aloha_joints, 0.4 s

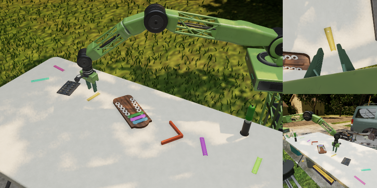R joints -8 75 52 -7 58 -47, 1106 120 63, -7 -12 -99, 86 -51 0, 40. Torso joints 791. Base. Camera 605 1558 1123, 11 -80 -59, -99 -14 1
[-0.138, 1.309, 0.914, -0.128, 1.007, -0.824, 0.39, 0.791, 0.000, 0.000, 0.000]

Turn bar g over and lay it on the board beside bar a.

[-0.098, 1.266, 1.053, 0.059, 0.793, -0.976, 0.39, 0.791, 0.000, 0.000, 0.000]
